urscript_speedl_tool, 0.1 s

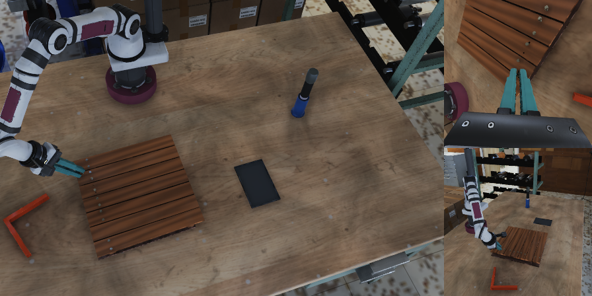R -318 1136 601, 55 82 15, -58 51 -64, 6. Camera 1210, 7 85 52, 100 -8 0

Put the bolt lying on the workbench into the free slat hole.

speedl(in_tool([0.054, -0.032, 0.012, -0.25, -0.86, 0.60]), a=5)
rq_move(255)
